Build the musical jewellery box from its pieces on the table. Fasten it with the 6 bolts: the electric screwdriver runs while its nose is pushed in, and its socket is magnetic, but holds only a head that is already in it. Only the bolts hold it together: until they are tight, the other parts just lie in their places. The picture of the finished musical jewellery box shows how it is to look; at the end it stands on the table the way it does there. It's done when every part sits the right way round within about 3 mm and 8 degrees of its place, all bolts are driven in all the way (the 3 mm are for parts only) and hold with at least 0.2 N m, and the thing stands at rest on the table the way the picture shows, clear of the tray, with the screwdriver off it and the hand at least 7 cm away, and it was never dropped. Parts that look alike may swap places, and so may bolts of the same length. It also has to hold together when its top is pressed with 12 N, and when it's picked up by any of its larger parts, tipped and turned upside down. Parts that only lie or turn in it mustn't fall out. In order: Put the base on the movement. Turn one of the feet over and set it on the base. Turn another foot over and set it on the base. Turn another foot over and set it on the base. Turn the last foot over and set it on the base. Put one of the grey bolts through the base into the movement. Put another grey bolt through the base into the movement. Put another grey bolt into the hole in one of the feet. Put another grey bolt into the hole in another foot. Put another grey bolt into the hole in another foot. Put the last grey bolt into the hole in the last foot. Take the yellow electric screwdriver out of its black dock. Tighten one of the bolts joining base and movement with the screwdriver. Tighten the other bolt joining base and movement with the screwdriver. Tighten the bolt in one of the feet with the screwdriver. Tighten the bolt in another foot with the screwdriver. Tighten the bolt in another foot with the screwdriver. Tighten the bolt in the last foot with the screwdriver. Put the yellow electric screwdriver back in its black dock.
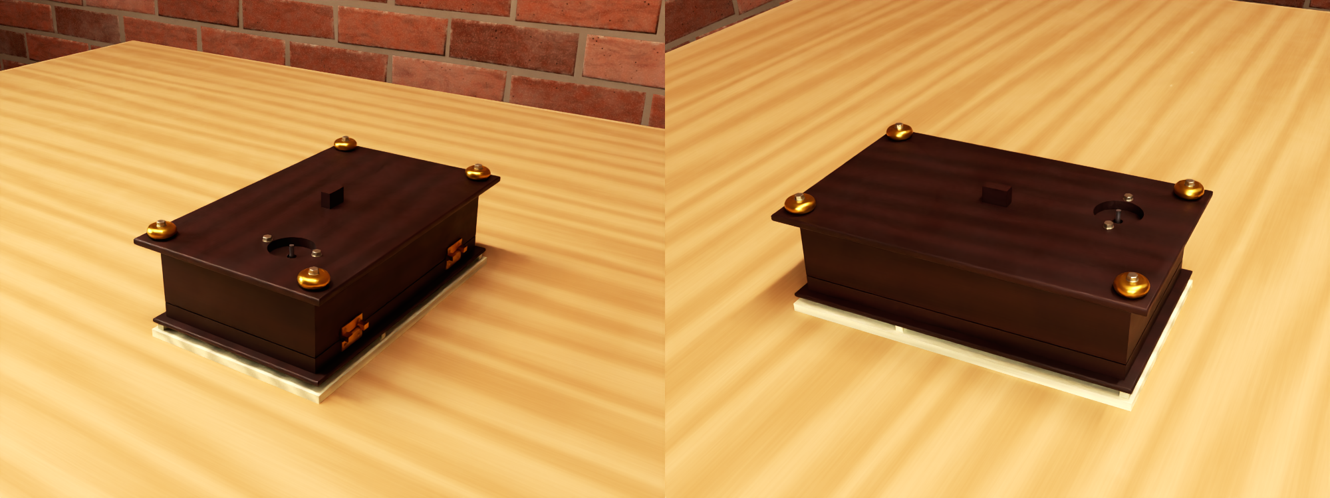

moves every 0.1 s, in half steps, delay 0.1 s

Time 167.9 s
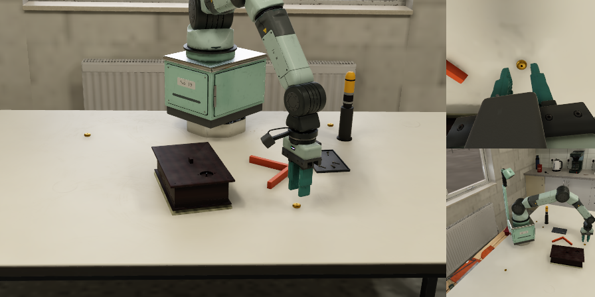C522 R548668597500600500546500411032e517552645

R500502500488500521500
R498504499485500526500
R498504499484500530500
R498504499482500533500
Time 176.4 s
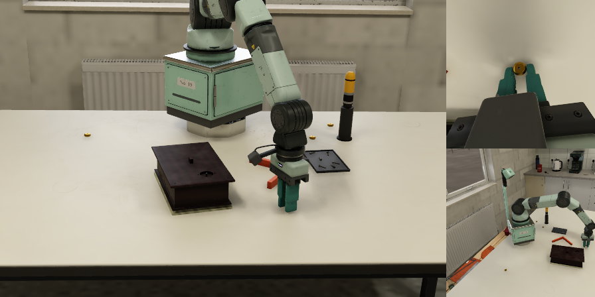C522 R541677593501600500547500412020e512560642

hold
R500500500
hold
R504498502
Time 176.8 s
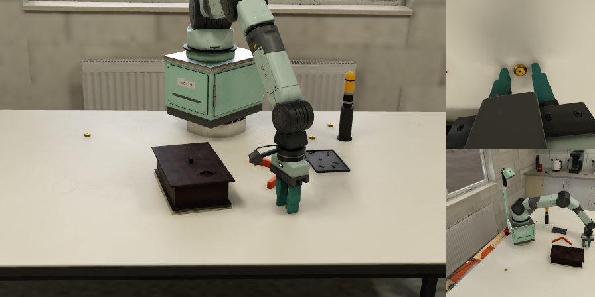C522 R541677593500600500547500412035e513560642

R509498504500500500508
R513500506
R513502506
R510500507
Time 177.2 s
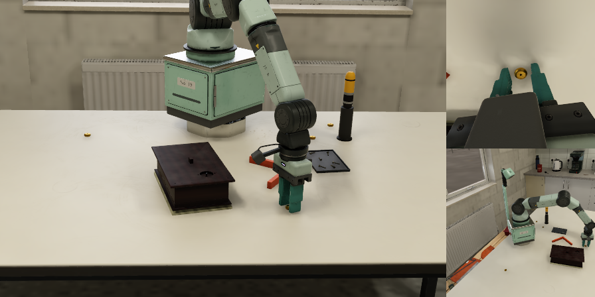C522 R543677594500600500547500412033e514559642

hold
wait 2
R500500500500500500503
hold
hold
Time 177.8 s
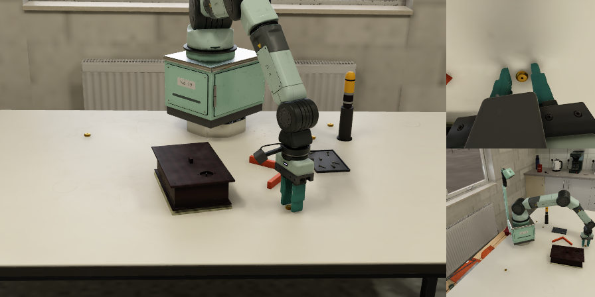C522 R544677595500600500547500412033e515559642

R500500500500500500497
hold
hold
hold
